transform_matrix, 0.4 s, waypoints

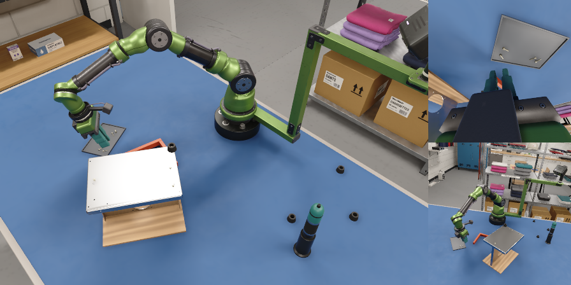R 424 -208 62, -24 17 -96, -57 -82 -1, 14. Camera 737 625 913, -49 -49 -72, -72 70 1
matrix: 0.785 -0.571 -0.239 0.424 -0.544 -0.821 0.174 -0.208 -0.296 -0.006 -0.955 0.062; gripper: 0.014

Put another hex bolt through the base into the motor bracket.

matrix: 0.824 -0.529 -0.203 0.426 -0.513 -0.849 0.128 -0.221 -0.240 -0.002 -0.971 0.026
